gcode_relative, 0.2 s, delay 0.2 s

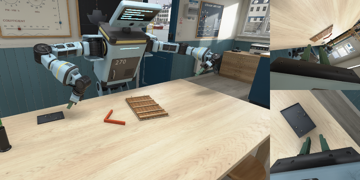R 229 -496 828, -48 -33 -81, -82 49 29, 30. L 466 456 960, -17 -81 -56, 58 -54 60, 28. Base. Camera 1239 -710 1321, -76 54 -37, 57 82 3

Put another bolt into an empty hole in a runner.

T1 G91 G1 X-14.6 Y-36.3 Z-2.4 A-5.3 B-2.7 C-5.4 S30.2
